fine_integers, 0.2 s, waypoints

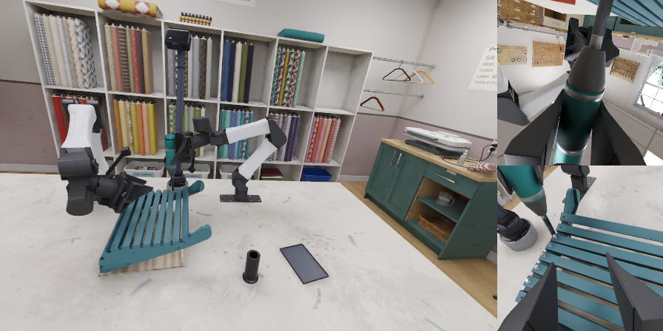R 268 -67 173, -44 74 -51, 84 54 6, 62. L 163 -7 220, 70 -71 -10, 71 70 2, 38. Camera 990 135 556, -91 18 -37, 15 98 11
26792,-6664,17325,-10062,-19278,-6518,6209,16307,-675,22021,6727,15687,-5817,3752

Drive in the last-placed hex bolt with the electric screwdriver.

26793,-6655,17338,-10056,-19289,-6522,6209,16295,-685,22019,6728,15687,-5818,2752
